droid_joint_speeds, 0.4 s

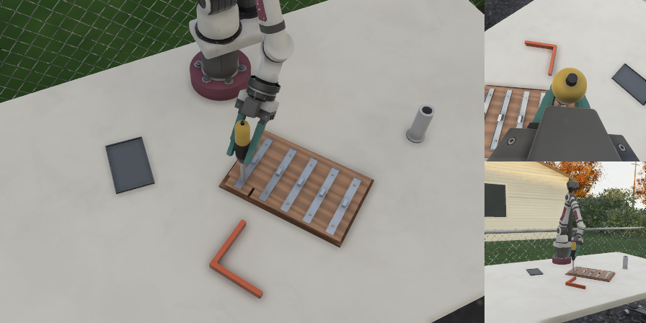R joints -5 16 137 -91 38 123, 354 -102 146, 36 -51 -78, -82 -58 0, 33. Camera 942 -367 1071, -51 23 -83, 42 91 0

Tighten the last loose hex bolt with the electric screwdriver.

[0.01, 0.00, 0.01, -0.02, -0.01, 0.02, 1.00]
